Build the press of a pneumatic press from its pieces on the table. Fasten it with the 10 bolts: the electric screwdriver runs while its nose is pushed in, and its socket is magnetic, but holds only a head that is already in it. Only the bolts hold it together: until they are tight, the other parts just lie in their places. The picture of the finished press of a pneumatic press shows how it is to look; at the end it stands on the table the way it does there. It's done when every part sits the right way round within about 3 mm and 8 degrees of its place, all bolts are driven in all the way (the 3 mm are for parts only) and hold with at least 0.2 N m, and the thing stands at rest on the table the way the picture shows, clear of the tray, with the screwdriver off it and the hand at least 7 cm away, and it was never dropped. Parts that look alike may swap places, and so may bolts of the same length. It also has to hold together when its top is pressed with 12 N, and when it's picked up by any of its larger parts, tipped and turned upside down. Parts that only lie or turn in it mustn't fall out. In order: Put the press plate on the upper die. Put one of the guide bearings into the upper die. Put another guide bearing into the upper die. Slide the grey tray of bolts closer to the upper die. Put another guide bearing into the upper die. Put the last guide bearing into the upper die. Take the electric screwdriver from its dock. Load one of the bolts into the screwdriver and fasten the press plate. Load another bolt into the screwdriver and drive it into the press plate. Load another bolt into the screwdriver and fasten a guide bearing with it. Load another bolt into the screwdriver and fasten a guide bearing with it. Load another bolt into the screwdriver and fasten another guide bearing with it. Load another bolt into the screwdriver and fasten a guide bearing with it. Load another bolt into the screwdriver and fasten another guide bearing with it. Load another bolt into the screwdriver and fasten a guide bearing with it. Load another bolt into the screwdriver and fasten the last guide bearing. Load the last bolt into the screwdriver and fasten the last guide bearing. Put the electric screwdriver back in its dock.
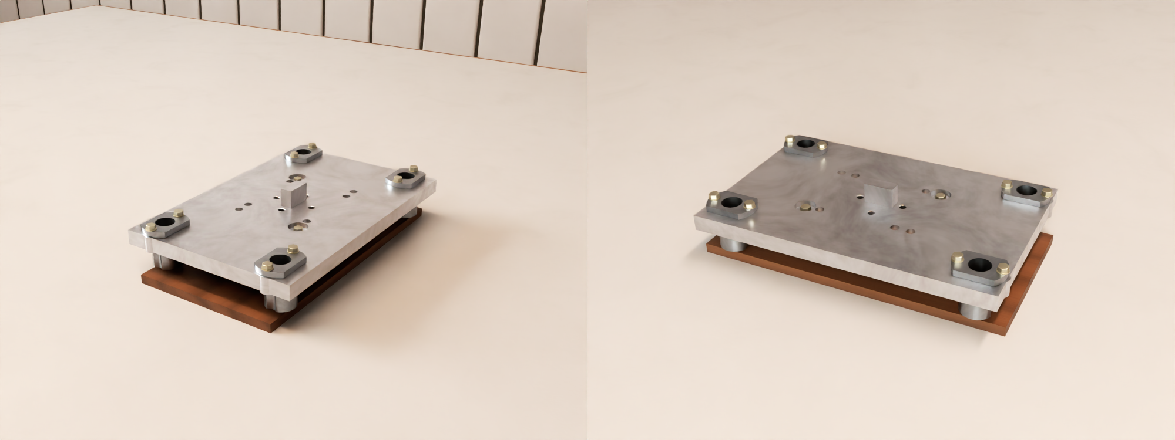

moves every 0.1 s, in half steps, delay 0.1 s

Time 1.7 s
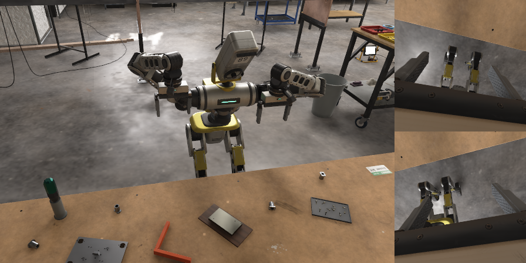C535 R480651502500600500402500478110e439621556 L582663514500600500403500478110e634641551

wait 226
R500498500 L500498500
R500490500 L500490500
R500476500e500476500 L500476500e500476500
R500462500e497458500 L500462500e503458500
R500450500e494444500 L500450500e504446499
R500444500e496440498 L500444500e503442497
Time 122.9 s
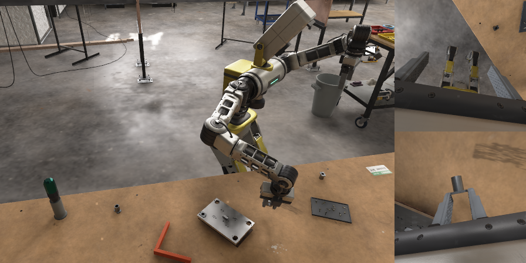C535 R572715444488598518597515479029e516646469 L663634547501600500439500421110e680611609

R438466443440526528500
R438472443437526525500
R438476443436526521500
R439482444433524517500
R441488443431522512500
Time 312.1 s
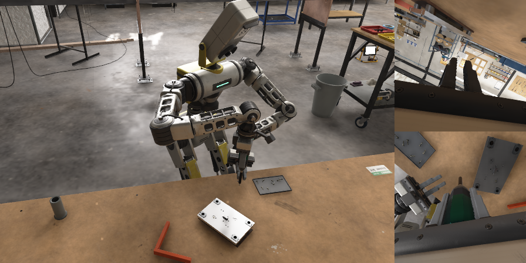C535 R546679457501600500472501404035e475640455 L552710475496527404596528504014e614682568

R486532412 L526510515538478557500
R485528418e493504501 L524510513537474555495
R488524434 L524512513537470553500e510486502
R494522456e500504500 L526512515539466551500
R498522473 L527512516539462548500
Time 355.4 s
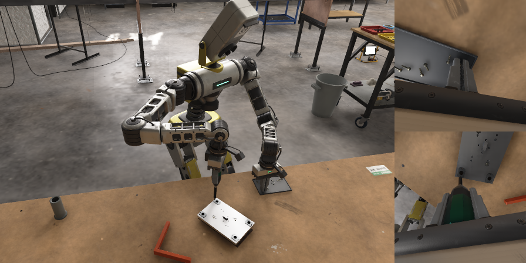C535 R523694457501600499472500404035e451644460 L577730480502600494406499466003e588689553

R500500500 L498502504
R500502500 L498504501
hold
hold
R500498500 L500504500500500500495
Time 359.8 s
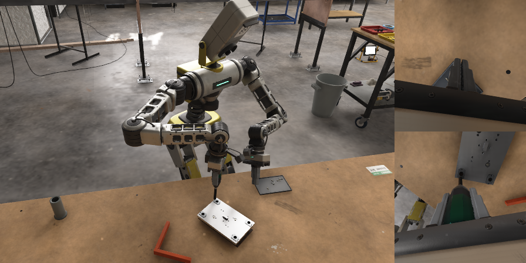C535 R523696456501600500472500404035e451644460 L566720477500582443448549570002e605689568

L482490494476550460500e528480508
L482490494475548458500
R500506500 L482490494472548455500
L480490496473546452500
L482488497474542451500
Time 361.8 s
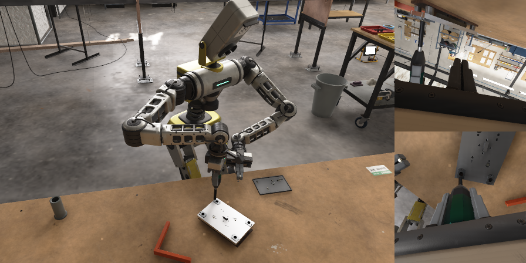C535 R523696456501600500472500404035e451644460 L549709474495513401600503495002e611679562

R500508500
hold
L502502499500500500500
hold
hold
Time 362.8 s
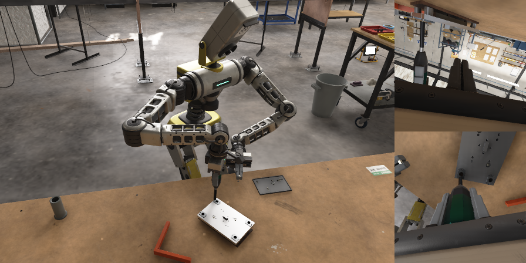C535 R523697456501600500472500404035e451645460 L549709474494511401600500494002e611679562

hold
hold
R498508501
hold
hold
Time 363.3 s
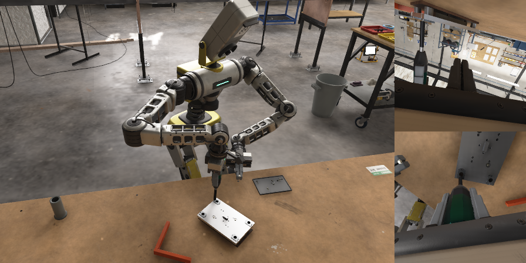C535 R523697456501600499472500404035e451645460 L549709474494511401600500494002e611679562

hold
hold
hold
R500508500
hold
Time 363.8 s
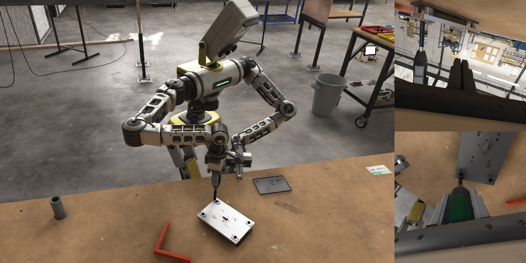C535 R523697456501600499473500404035e451645460 L549709474494511401600500494002e611679562

hold
R500508500
hold
hold
R500510500
hold
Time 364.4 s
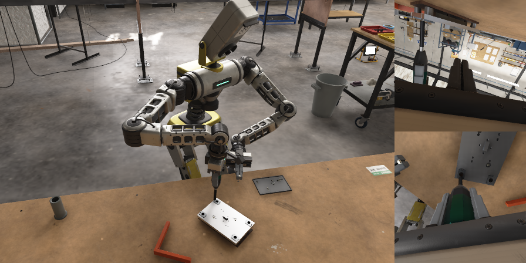C535 R523697456501600500472500404035e451645460 L549709474494511401600500494002e611679562

hold
hold
hold
hold
hold
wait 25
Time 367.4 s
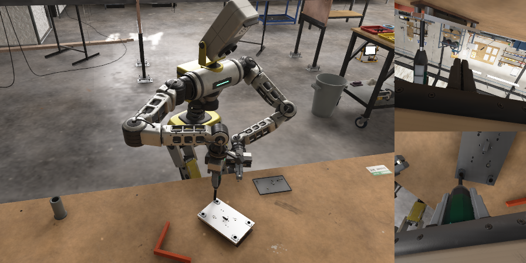C535 R523698456501600500472500404035e451645460 L549709474494511401600500494002e611679562

hold
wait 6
R500498500
R500486500
R503472503
R509456508
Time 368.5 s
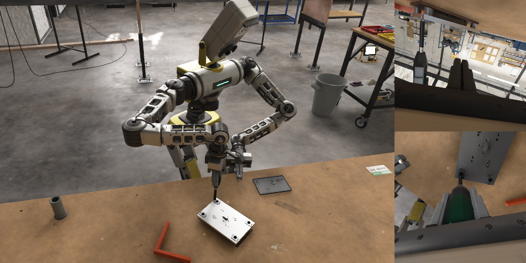C535 R524695456501600500472500404035e451644460 L549709474494511401600500494002e611679562

R529446522
R552446537
R567446548
R570446551
R567448548
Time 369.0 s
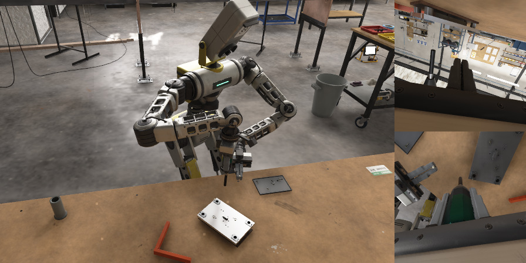C535 R537681466501600500472500404035e467641456 L549709474494511401600500494002e611679562

R562452545e576474493
R548470535
R532490522
R516506513
R508512506
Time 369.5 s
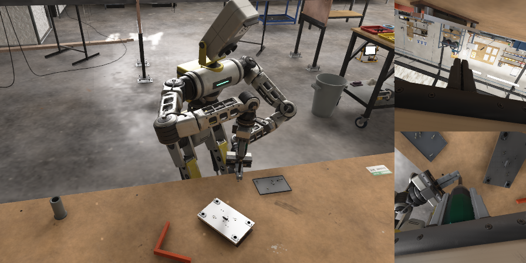C535 R548675474501600500472500404035e480637455 L549709474494511401600500494002e611679562

R503514503
R500512500
R499508498
L500498500
hold
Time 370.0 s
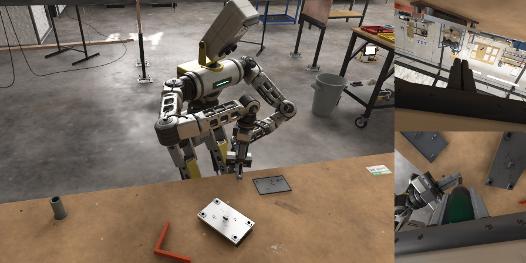C535 R549678474501600500472500404035e480639455 L548709474494511401600500494002e611679562

hold
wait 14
R501500502
hold
R502504499
R502504499
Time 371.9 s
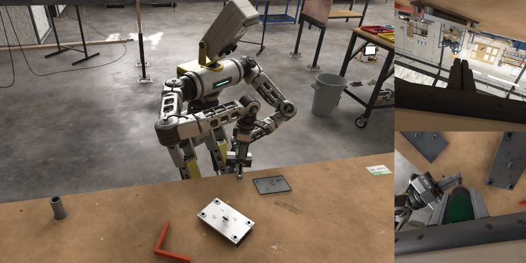C535 R549679474501600500472500404035e481639455 L549709474494511401600500494002e611678562

R500506500
R500506500
R500508500
R500508500
R500510500
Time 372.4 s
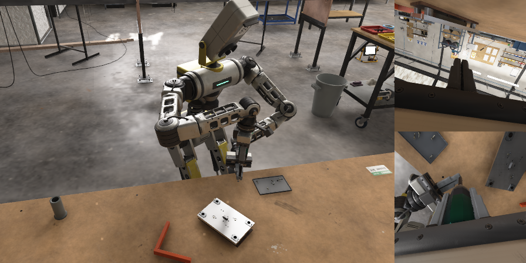C535 R549680474501600500472500404035e480640455 L549709474494512401600500494002e611678562

R500512500
hold
hold
R498506501
R498504501
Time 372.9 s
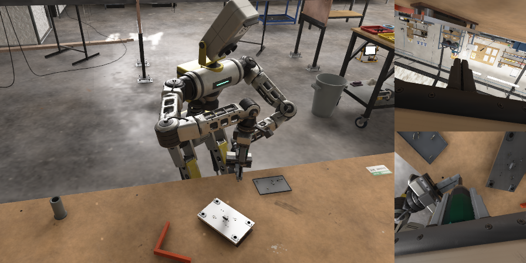C535 R549681474501600500472500404035e480640455 L549709474494512401600500494002e611678562

R498500501
R498496501
R498496501
R500498500
hold
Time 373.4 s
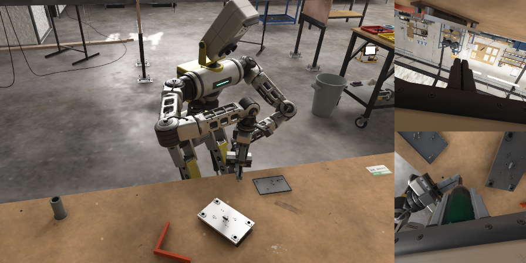C535 R549680474501600500472500404035e480640455 L548709474494511401600500494002e611678562

hold
hold
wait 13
L500500500500500500514
L500500500500500500512
hold
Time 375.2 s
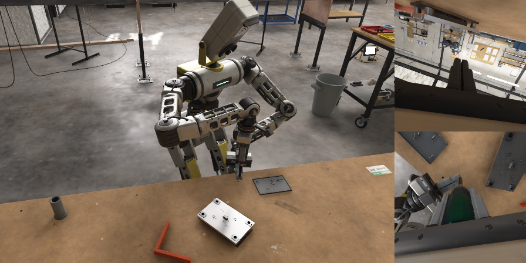C535 R549681474501600500472500404035e480640455 L549709474494511401600500494014e611678562

hold
R499494498
R499484490
R500474482
R499472480
R499476483
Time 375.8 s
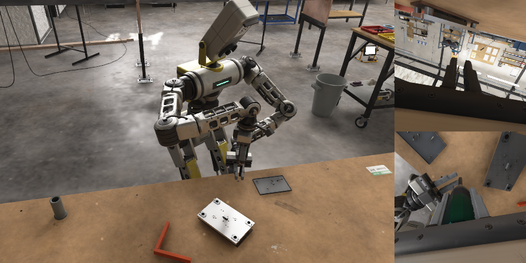C535 R549677471501600500472500404035e480638455 L549709474494511401600500494014e611678562

R500482487
R502486490
R500492494
hold
hold
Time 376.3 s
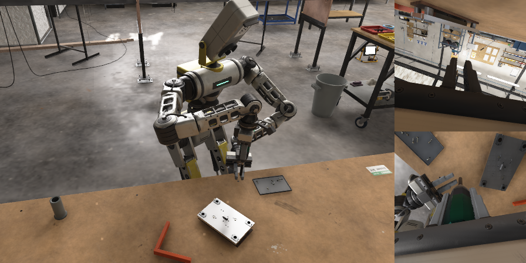C535 R549674469501600500472500404035e480637455 L549709474494511401600500494014e611678562

hold
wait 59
R491504492 L503502500502498509500
R476514481 L508502501508494522500
R459526467 L516504500516490537500
R443536454 L518506500522488550500
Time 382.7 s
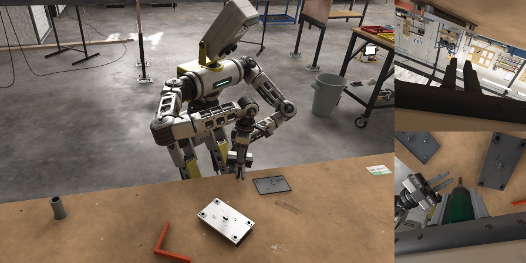C535 R544678465501600500472500404035e474639455 L550709474496517401599515499014e611679564

R437540448e423512511 L521508500524484559500
R437538451 L523508502525482560503e511502517
R451532461499500498500e442506513 L525508502526478562500
R465530472 L524510500526476562496
R480518483 L524502500524472559500
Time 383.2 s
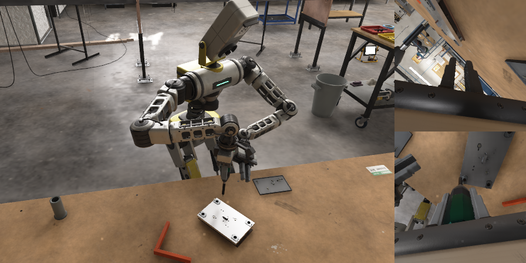C535 R530688453502600499472500404035e457642458 L557711474498538408574563524013e614681568

R488520492 L522508505524470559500
R496516495 L524508503525466557500
R499514498 L524506500524464556500
R499508498 L523506502524462553500
L522508505523460551503
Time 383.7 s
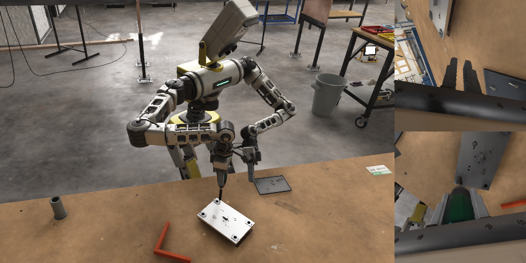C535 R528692452502600499472500404035e455644459 L563713474501558419521580557013e613684571

L522508505522458550500
L524506503522456547495
L524506503523452546500
L524506503522450544500
L524506503522448541500
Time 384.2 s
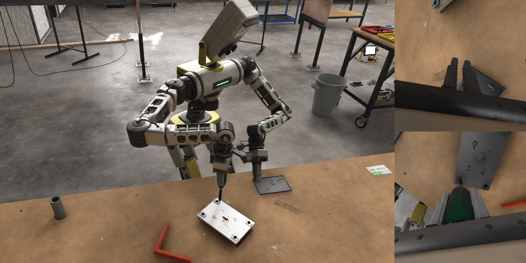C535 R528692452502600499472500404035e455644459 L569715475503575433460562568011e608688570

L524504503521448540500e483508483
L522504505521446537500
L522504505521444534500
L522504505522442531500
L522506505520440530500
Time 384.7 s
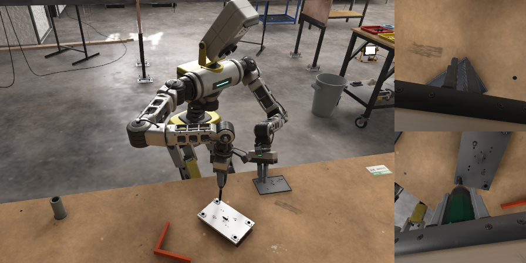C535 R528692452502600499472500404035e455644459 L575716476504588452414528543011e602690565

L524504506519438526500
L524504506519438523500
L522504505518440521500
L520504504518442518500
L517504504515454514500
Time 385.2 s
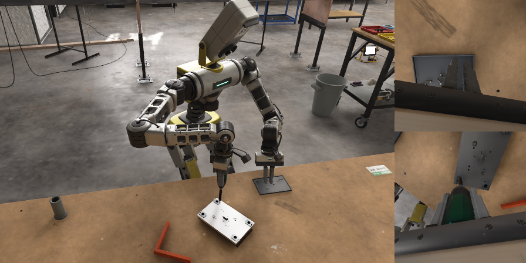C535 R528692452502600499472500404035e455644459 L581718478506596472400504492011e595690558

L511506504511466509500
L507510502507480505500
L503514500503490503500
L503516500
L503514500500498500500
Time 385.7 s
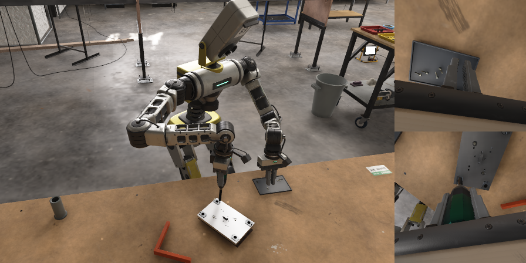C535 R528692452502600499472500404035e455644459 L583721478505597478403499474011e593690557

hold
L500504500
hold
hold
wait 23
R500498503 L500512500500498500500
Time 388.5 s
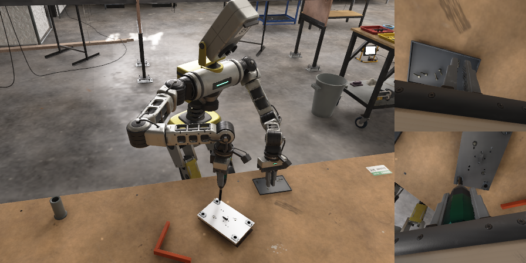C535 R528692452502600499472500404035e455644459 L583722478506598478403500474011e593691557

R500500503 L500526500
R498502501 L498532501500498500500
R498502501 L500526500
R500502500 L500520500
R500502500 L501516502
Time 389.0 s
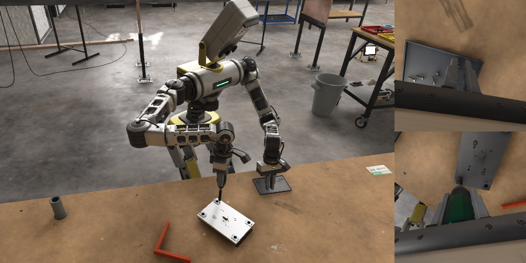C535 R528693452502600499472500404035e455644459 L583728478506598479404500473011e592692559

hold
R502500499 L500502500500500500496
hold
R501498502
hold
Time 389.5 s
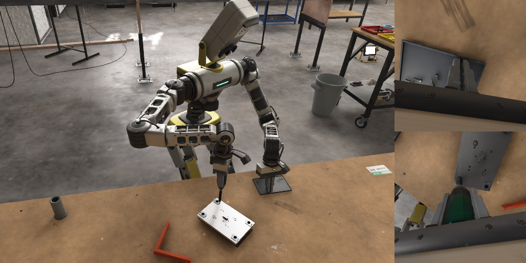C535 R528694452502600500472500404035e455645459 L583730478506598479404500473004e592693559

R500496503
R498498501 L500500503507500502500
L498502504515500505500
R497498500 L498502507521500506500
R499498498 L498502507521500506500
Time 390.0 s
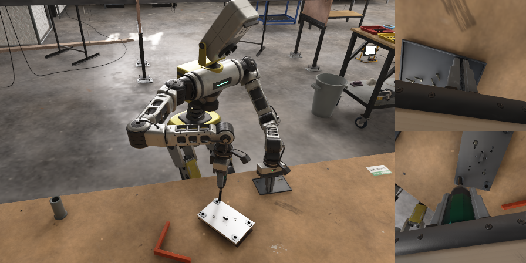C535 R528694453502600499472500404035e455645459 L583730479504599484404500472004e591691557

R500500500 L498502504
L498502501504500502500
R501500502
L501502502
hold
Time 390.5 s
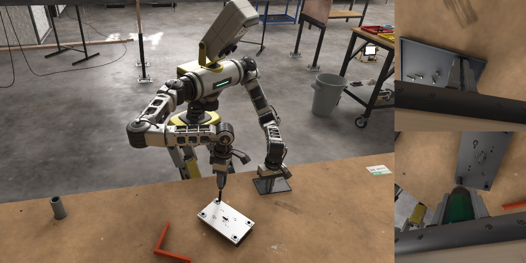C535 R528694452502600499472500404035e455645459 L583730479501600494404499473004e590689553

R500498500 L500502500500500500495
hold
hold
hold
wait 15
R500500500 L500494500
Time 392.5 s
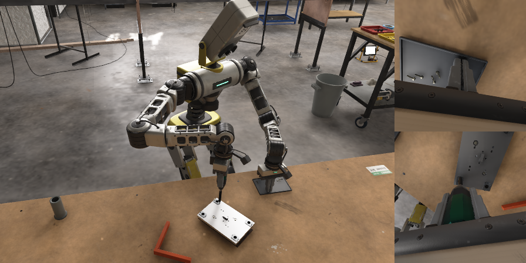C535 R528694452502600499472500404035e455645459 L583730479501600494404500473002e590688553

R500502500 L500480500499502498500
R500504500 L497470500496510498500
R500504500 L493472498492522497500
R500504500 L486480496485540495500
R500504500 L481486493479556491500
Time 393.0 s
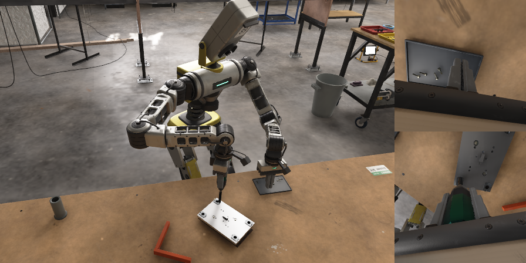C535 R528695452502600499472500404035e455645459 L581724479502599487401501489002e592689555

R498506501 L478492495476564487500
L476492494474568485500
L476492494474568482500
L475492492475566480500e532500528
L476492494474564475500
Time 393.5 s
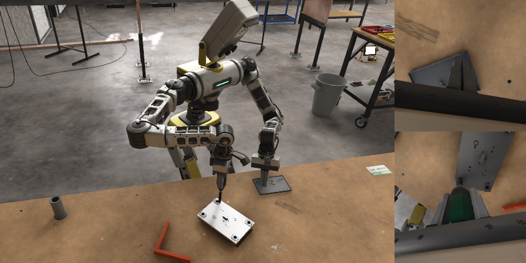C535 R528696452502600499472500404035e455645459 L576722478502594465411517541002e598691561

R500506500 L476488494474564472500
L476488494473562468500
L476490494473560465500
L478492495473556462500
L478490495472554461500
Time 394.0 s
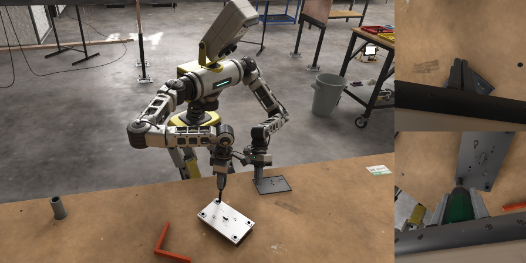C535 R528696452502600499472500404035e455645459 L569719476501580440461556574002e607689568

L476490494472554458500
L476488494472552455500
R500506500 L476488494473548452500
L475488495471544448500
L476488497470542447500
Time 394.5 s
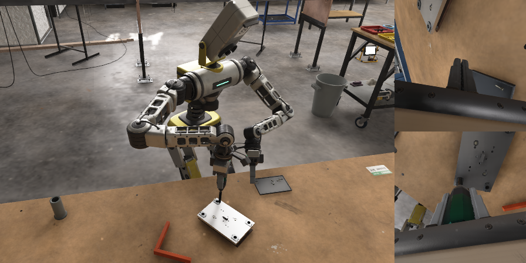C535 R528696452502600499472500404035e455645459 L562716475499562421524577559002e612686571

R500508500 L476488497472540445500
L476488497472536442500
L476486497472534442500
L476486497471530441500
L478486495471526438500
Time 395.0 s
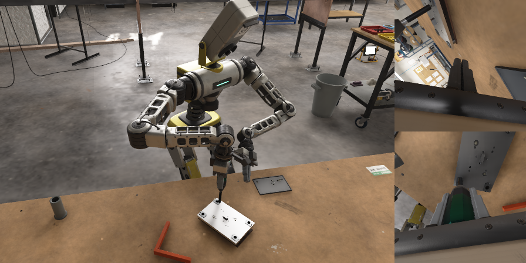C535 R528696452502600499472500404035e455645459 L556713474497539408577560523002e613684570

R498508501 L476488497471524438500
L477488498472520440500
L482490500476514447500e493492482
L484492500479510457500
L489494499486508468500
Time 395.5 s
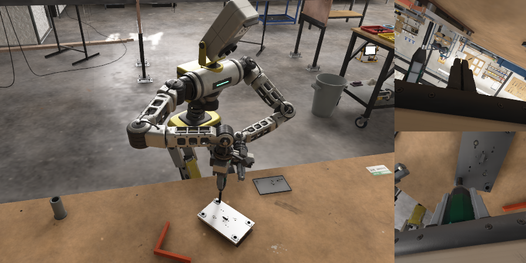C535 R528696452502600499472500404035e455645459 L550710474496519402598519500002e611683567

L492496499490506477500
L494496500491504484500
R500508500 L496498498494504490500
L499500498498502494500
L499500498
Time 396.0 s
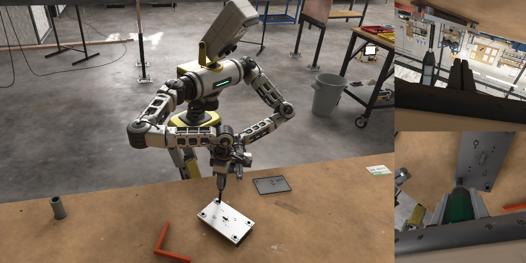C535 R528696452502600499472500404035e455645459 L549709474494511401600501494002e611682565

hold
L500500500500500500500
hold
hold
R500508500
